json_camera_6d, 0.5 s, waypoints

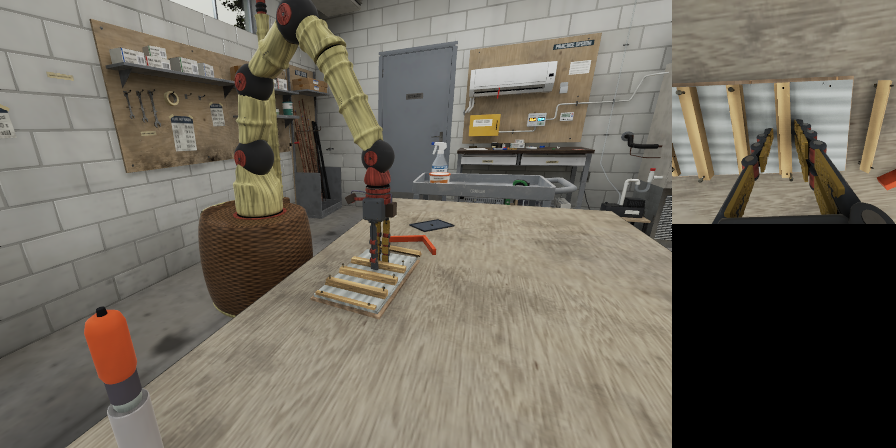R 116 98 837, 4 96 29, 49 -27 83, 35. Base. Camera 1141, -3 -95 -29
{"arm": {"position": [0.116, 0.098, 0.837], "rotation": [-0.871, -0.107, 0.479, 0.489, -0.269, 0.830], "gripper": 0.035}, "base": [0.000, 0.000, 0.000]}

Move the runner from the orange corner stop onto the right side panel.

{"arm": {"position": [0.127, 0.057, 0.845], "rotation": [-0.865, -0.109, 0.490, 0.501, -0.267, 0.823], "gripper": 0.035}, "base": [0.000, 0.000, 0.000]}
